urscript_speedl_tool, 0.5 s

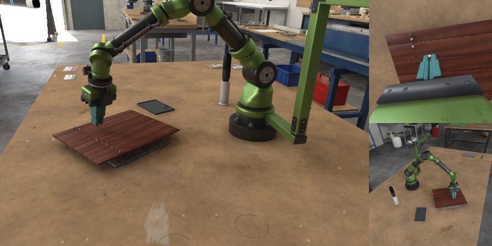R -270 386 902, -19 97 15, 63 0 78, 6. Camera 459, 1 40 92, 100 -2 0

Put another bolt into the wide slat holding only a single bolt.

speedl(in_tool([-0.015, -0.066, 0.019, 0.10, 0.15, -0.32]), a=5)
rq_move(255)
